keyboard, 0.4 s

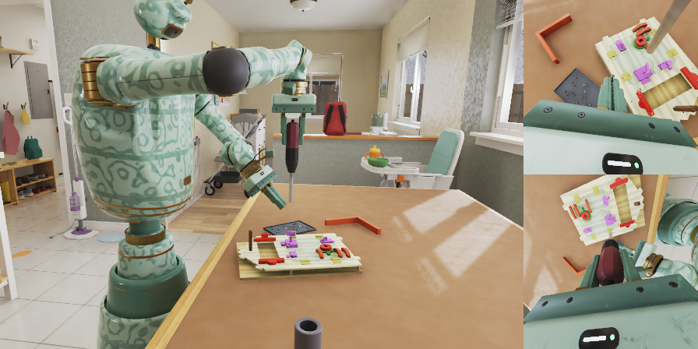R 83 96 923, 0 100 1, -100 0 -2, 34. L 60 296 995, 67 70 -23, -49 20 -85, 2. Base. Camera 410, 0 20 98, 100 0 0

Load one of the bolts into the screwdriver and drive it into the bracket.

R> d3 f8 w14 x10 L> a8 r5 s23 k18 q5 l23 x2
